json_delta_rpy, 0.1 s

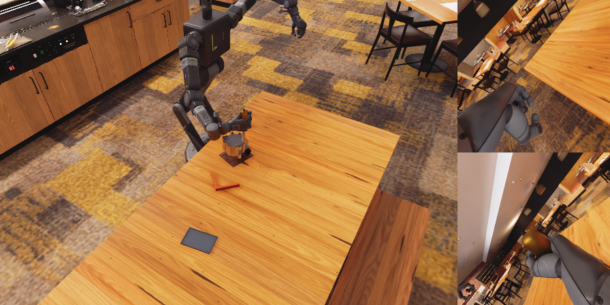R 533 -386 303, -1 100 9, 100 0 8, 0, tips 35 64 102, 20 37 68, 5 36 67, -9 33 63, -22 32 60. L 429 395 398, 0 0 -100, -94 34 0, 7, tips 18 -31 106, 18 -63 108, 6 -44 74, -10 -40 66, -21 -39 60. Base. Camera 1278 -1679 1383, -42 61 -67, 83 55 -2

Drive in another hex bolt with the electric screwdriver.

{"right": {"position": {"x": -0.3, "y": 0.6, "z": -0.6}}, "left": {"position": {"x": -0.7, "y": 0.3, "z": 0.2}}}
